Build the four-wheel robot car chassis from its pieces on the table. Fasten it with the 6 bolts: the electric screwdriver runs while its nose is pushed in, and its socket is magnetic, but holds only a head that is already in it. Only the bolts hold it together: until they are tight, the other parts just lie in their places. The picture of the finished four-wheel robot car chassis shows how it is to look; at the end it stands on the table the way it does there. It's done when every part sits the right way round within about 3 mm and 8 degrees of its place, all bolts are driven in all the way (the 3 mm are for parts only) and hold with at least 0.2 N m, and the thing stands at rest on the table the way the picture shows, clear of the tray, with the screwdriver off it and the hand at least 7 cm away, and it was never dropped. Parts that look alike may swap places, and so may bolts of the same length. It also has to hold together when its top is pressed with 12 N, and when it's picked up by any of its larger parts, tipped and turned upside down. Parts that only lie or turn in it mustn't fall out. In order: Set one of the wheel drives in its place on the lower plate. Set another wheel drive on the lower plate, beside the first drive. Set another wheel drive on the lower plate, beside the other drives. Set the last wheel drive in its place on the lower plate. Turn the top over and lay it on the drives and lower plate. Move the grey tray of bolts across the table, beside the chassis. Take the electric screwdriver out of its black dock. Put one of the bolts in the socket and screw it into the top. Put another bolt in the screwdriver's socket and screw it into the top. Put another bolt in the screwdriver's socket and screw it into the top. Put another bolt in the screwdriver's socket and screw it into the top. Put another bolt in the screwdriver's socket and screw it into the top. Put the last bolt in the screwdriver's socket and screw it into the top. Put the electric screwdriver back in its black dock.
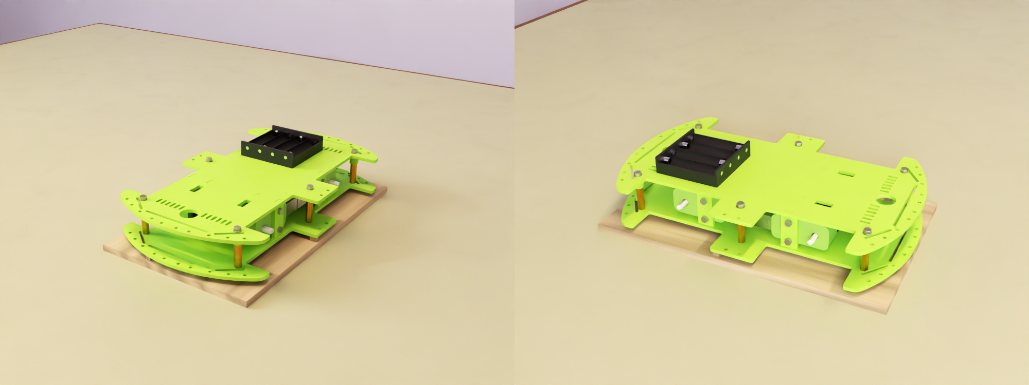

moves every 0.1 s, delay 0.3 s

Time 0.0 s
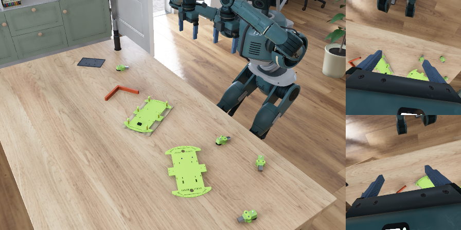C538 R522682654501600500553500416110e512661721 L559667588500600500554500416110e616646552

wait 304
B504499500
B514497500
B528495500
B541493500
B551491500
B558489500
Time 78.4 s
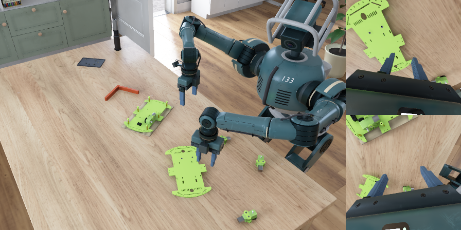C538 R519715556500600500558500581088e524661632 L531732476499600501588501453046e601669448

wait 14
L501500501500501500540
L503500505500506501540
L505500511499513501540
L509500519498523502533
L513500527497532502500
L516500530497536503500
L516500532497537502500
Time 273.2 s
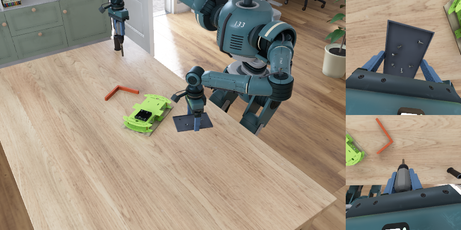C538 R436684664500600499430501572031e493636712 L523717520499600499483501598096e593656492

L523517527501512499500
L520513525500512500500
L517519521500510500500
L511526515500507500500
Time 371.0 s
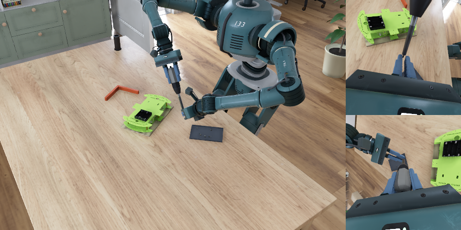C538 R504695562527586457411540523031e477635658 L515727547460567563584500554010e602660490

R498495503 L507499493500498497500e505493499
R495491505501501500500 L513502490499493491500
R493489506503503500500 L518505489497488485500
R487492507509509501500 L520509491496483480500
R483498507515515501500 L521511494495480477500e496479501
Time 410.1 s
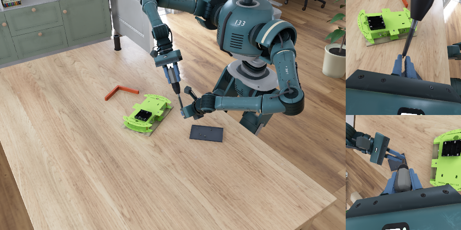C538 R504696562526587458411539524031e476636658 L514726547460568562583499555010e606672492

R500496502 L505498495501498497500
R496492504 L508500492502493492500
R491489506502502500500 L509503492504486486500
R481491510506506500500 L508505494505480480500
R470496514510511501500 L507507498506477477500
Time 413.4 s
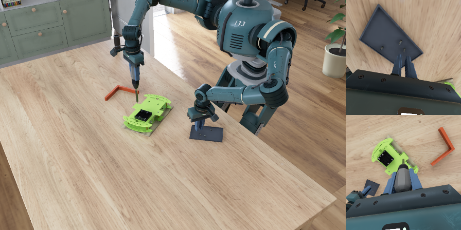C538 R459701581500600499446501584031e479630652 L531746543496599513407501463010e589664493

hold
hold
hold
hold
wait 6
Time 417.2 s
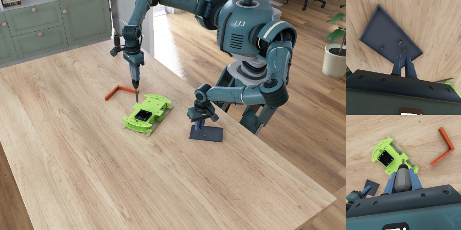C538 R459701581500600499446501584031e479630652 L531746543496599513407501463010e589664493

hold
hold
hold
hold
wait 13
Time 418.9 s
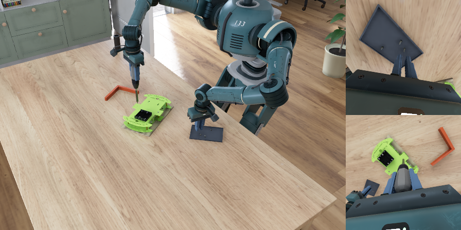C538 R459701581500600499446501584031e479630652 L531746543496599513407501463010e589664493

hold
hold
hold
hold
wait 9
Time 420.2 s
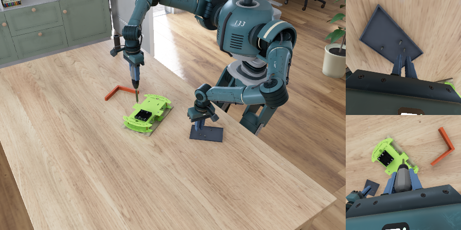C538 R459701581500600499446501584031e479630652 L531746543496599513407501463010e589664493

hold
hold
hold
hold
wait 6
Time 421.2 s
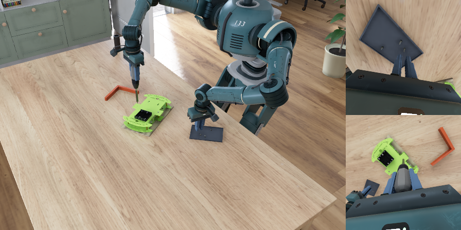C538 R459701581500600499446501584031e479630652 L531746543496599513407501463010e589664493

hold
R500500500 L500500500500500500505
R499504500 L501502500499502500500
R498509501 L501504499497504500500
R499509501 L502506498494507498497
R500507501 L502508498492509497500
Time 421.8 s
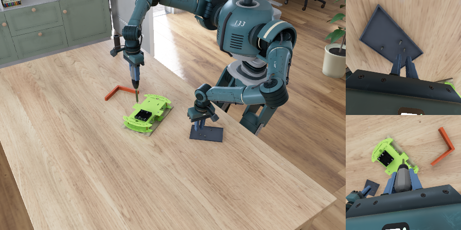C538 R459702581500600499446501584031e479630652 L531746543496599513407501464015e589664493

R500504500e501498498 L501509498493509498500
R500503500 L501509498494506499500
R500501500 L501507500497503499500
R501502501 L501504501
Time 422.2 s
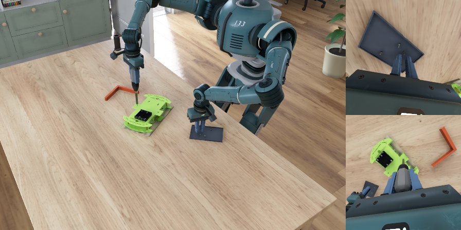C538 R459706582500600499446501584031e478632652 L531749542499600504403500474012e586664495

L500503500
hold
hold
L500501500500500500488
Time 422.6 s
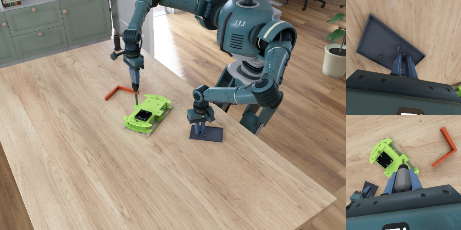C538 R459706582500600499446501584031e478631652 L532751542500600500402500478012e583665496

hold
hold
R500502500
hold
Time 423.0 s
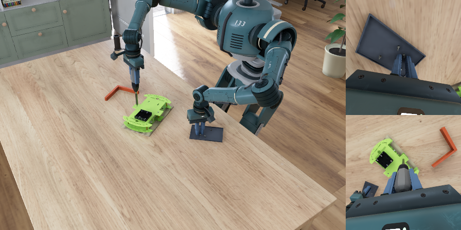C538 R459706582499600499446501584031e478631652 L532752542500600500402500478007e583665496

hold
hold
hold
hold
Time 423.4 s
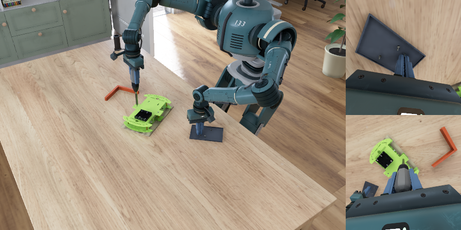C538 R459706582500600499446501584031e478631652 L532752542500600500402500478002e583665496

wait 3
R501502500
R502501501
R503501501
R503501501
hold
hold
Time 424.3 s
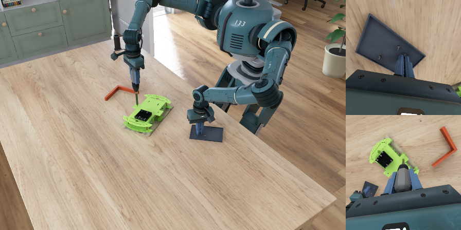C538 R459706582500600499446501584031e478631652 L532752542500600500402500478002e583665496

R500499500
R499500500
R499500500
hold
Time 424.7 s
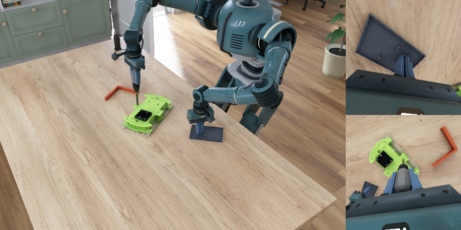C538 R460707582499600499446501584031e478631652 L532752542500600500402500478002e583665496

hold
hold
hold
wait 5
R500499500
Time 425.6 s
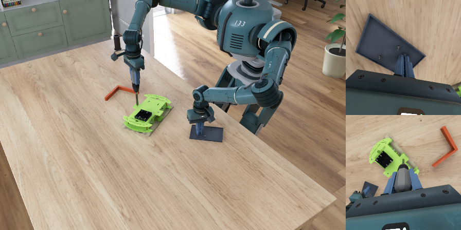C538 R459707582500600499446501584031e478631652 L532752542500600500402500478002e583665496

hold
hold
hold
hold
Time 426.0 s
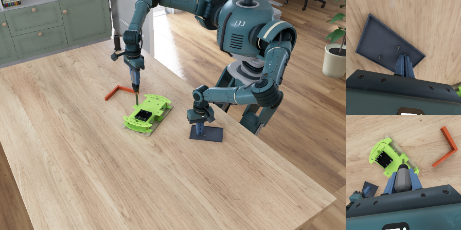C538 R459707582500600499446501584031e478631652 L532752542500600500402500478002e583665496

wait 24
R500501500 L501495500
R501504500 L501487499
R501506500 L501474498500501500500e505484496
R501507501 L501463499500502501500
R501507501 L495465501502507501500
L488474505504515502500
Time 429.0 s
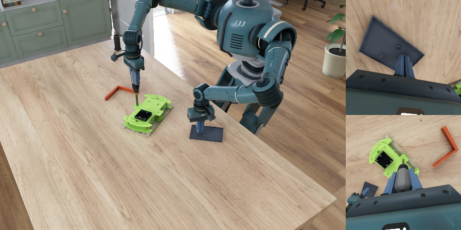C538 R459708582500600499446501584031e478632652 L532748541500600500402501478002e584664495

R500505500 L481486508505524504500
L477495511506530507500
L475499513506533509500e491501503
R501505501e499502500 L476499513505534510500
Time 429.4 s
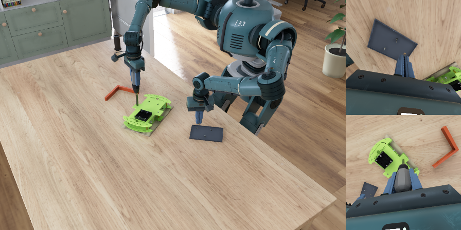C538 R459708582499600499446500584031e478632651 L529735543498600504400498494002e585657494

L475499513505534511500e492504504
L474499513505534512500
L476502513503533512500
L475499513502533514500
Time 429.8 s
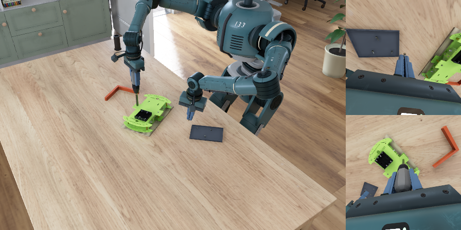C538 R459708582499600499446501584031e478633652 L519733548490598515410484541002e582657495

R500505501 L475498514502533515500
R501506500 L474499514502533516500
L473499514501533517500
L473499514500533519500
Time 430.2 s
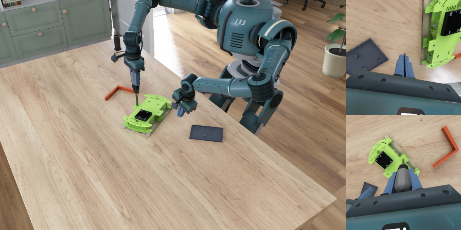C538 R459708582499600499446501584031e478632651 L509734554482595527444468576002e578660498

R500505501 L474498514499533520500
L476498513499531520500
R500506501 L476498512498530521500
L476498512498529522500
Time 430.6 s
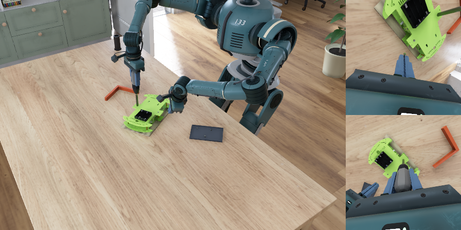C538 R459709582499600499446500584031e478632651 L497733560475588539496458591002e574665500

L475497512497528523500
L475497513496527524500
R501506500 L476499512496526523500
L478502510496523522500
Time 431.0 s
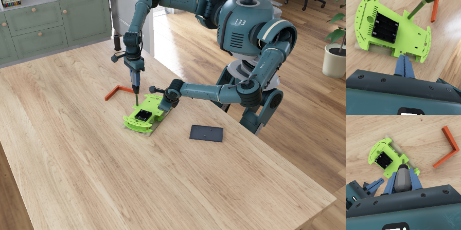C538 R459709582500600499446501584031e478632651 L487732566468580550547467582002e570671504

R500506501 L483509508496518518500
R500506501 L489515505497511512500
L494517502499506506500
L498516501
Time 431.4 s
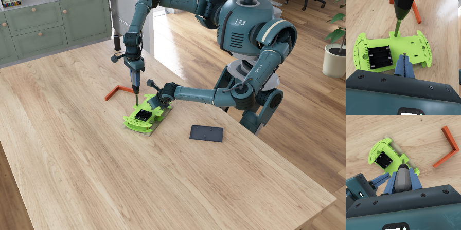C538 R459709582499600499446501584031e478632651 L478732571463572559580492560002e567679510

L499511500500500501500
L499506500
L500503499
hold
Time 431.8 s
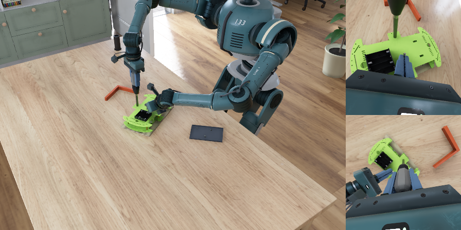C538 R459709582500600499446501584031e478632651 L476739572462569561584500554002e565684513

hold
hold
hold
hold
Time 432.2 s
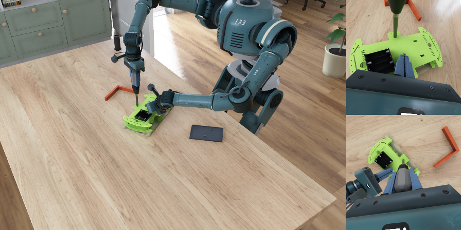C538 R459709582499600499446501584031e478632651 L475739572461569561584501554002e566685514

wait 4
R500503501
R500500501
R500493501
R501484500 L500503499
R506475498499503498500 L500502499
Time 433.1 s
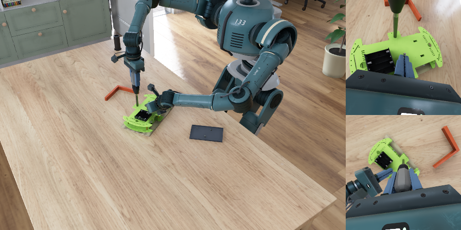C538 R459709582499600499446501584031e478632651 L475739572461569561584500554002e566685514

R514473493497507497500 L500500499
R527479489494512494500 L502495498
R539487485490517492500 L505487496500500500500
R548492482488521489500 L515483491502500502500
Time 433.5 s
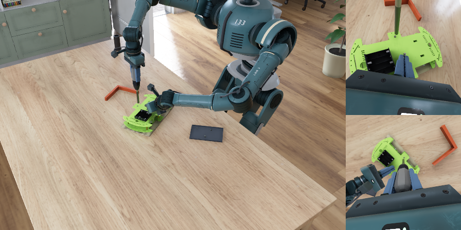C538 R461702581501600498449503586031e478629652 L475739572461569561584500554002e566685514

R553492480488522486500 L528486482505500503500
R554492479489522485500e501496507 L538492475507500503500
R555493478489521484500 L540494474508500504500
R551494477488518483500 L540497475507501505500
